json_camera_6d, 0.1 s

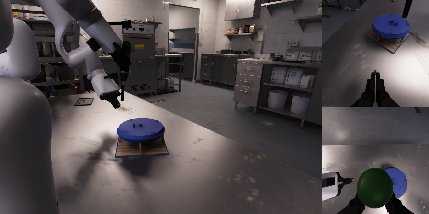R -139 -167 697, 50 66 56, 55 26 -80, 33. L -207 -18 886, 56 79 -27, -66 23 -72, 2. Camera 343, 1 -95 -30
{"right": {"position": [-0.139, -0.167, 0.697], "rotation": [0.673, -0.702, 0.233, 0.546, 0.258, -0.797], "gripper": 0.033}, "left": {"position": [-0.207, -0.018, 0.886], "rotation": [0.503, -0.576, -0.644, -0.660, 0.225, -0.717], "gripper": 0.002}}

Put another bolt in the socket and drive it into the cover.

{"right": {"position": [-0.162, -0.174, 0.714], "rotation": [0.575, -0.782, 0.241, 0.637, 0.244, -0.731], "gripper": 0.000}, "left": {"position": [-0.201, -0.012, 0.863], "rotation": [0.326, -0.706, -0.629, -0.775, 0.182, -0.606], "gripper": 0.000}}
